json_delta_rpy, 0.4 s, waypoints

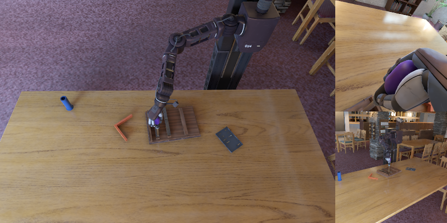R 524 -566 201, 16 13 -98, 62 -78 0, 21, tips 13 23 104, 19 54 105, 5 58 104, -8 36 47, -18 35 43. Base. Camera 1053 -551 1180, -52 4 -85, 4 100 2

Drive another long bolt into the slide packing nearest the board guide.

{"arm": {"position": {"x": 0.1, "y": -0.5, "z": 1.1}, "rotation": {"roll": 0.0, "pitch": 0.1, "yaw": 0.0}, "grip": 0.08, "thumb": {"thumb_x": 0.0, "thumb_y": 16.0, "thumb_z": -4.9}, "index": {"index_x": -1.1, "index_y": -5.8, "index_z": -1.8}, "middle": {"middle_x": -0.2, "middle_y": -9.9, "middle_z": -3.4}, "ring": {"ring_x": -0.1, "ring_y": -0.7, "ring_z": 0.3}, "little": {"little_x": 0.3, "little_y": 0.0, "little_z": 0.0}}, "base": {"forward": -0.2, "left": 0.2, "turn_left": 0.0}}
